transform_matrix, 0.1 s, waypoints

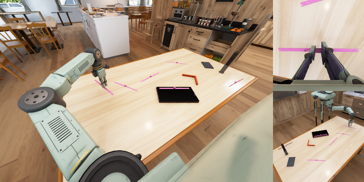R 836 -87 98, 1 0 -100, -95 -31 -1, 17. Base. Head -30 45. Camera 226 -41 575, 61 -35 -71, -50 -87 0
matrix: 0.314 -0.949 0.007 0.836 -0.950 -0.314 0.001 -0.087 0.001 -0.007 -1.000 0.098; gripper: 0.017
base: 0.000 0.000 0.000
head: -0.523 0.787

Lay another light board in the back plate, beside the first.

matrix: 0.032 -0.999 0.003 0.803 -1.000 -0.031 0.003 -0.146 -0.003 -0.003 -1.000 0.114; gripper: 0.011
base: 0.000 0.001 0.000
head: -0.516 0.787
